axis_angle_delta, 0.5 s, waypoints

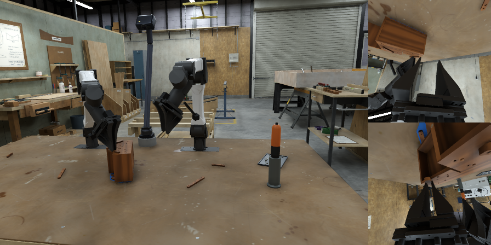R 463 19 128, 27 62 -74, -92 40 0, 10. L 404 215 186, 38 -52 -77, 81 59 0, 40. Camera 1331 450 419, -96 -17 -21, -17 99 -3

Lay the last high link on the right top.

right position: 0.1 -0.1 0.0; rotation: 0.40 -0.90 0.18 0.7; gripper: 2.5
left position: 0.0 0.0 0.0
